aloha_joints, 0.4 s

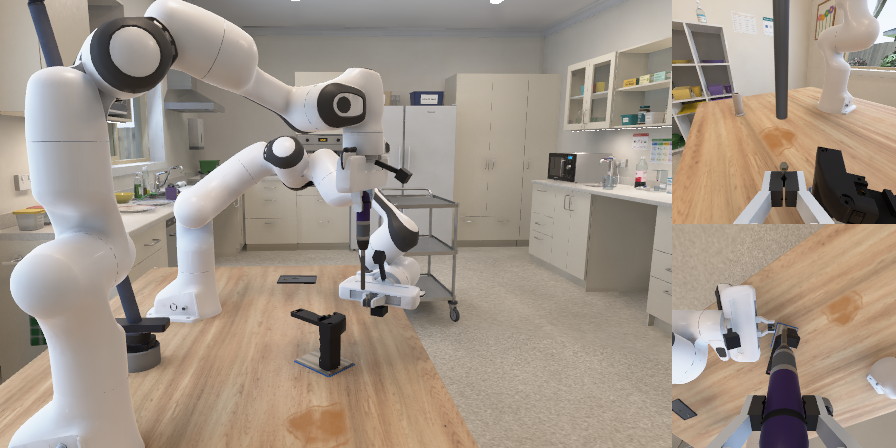R joints 1 -1 31 110 0 70 62, 534 -68 391, 1 -1 -100, -50 -86 0, 30. L joints -13 55 40 99 55 73 43, 552 -36 157, -51 -86 -5, -86 51 0, 2. Camera 425 -1118 524, 5 99 -16, 100 -5 0
[-0.225, 0.963, 0.699, 1.720, 0.955, 1.282, 0.757, 0.02, 0.012, -0.010, 0.542, 1.926, -0.007, 1.222, 1.081, 0.37]

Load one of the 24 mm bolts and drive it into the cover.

[-0.198, 0.960, 0.720, 1.738, 0.987, 1.239, 0.756, 0.00, 0.012, -0.010, 0.542, 1.925, -0.006, 1.224, 1.081, 0.01]
